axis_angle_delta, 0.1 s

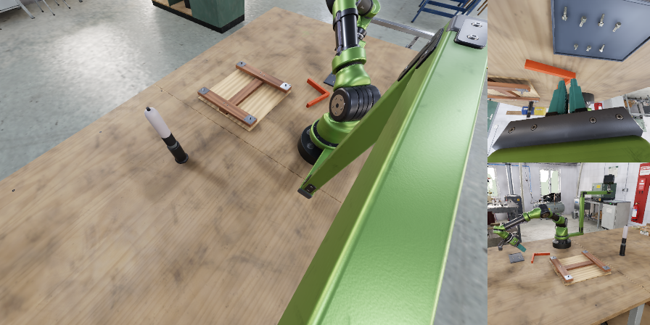R 122 -357 74, -7 64 -76, -95 -28 -15, 10. Camera 19 449 527, 29 -37 -88, -79 -61 0

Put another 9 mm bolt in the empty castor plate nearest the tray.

position: -0.5 -2.6 -0.4; rotation: 0.05 0.65 -0.76 10.7
